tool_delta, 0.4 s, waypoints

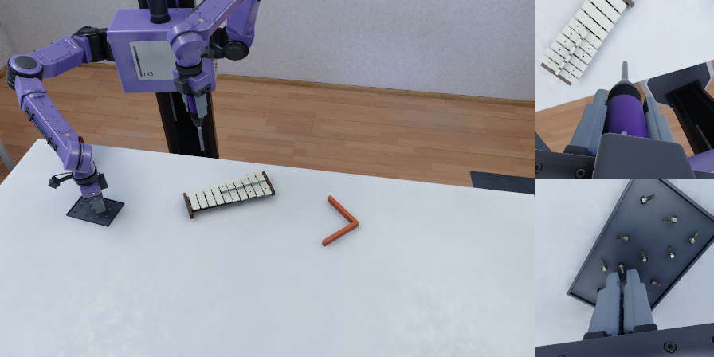R -525 1014 869, 0 100 0, -43 0 90, 7. L -210 749 1003, 0 100 0, -78 0 63, 37. Base. Camera 1040, -1 72 70, 100 1 0

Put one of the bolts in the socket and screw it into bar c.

R499500513500500503501 L500500499500500500490
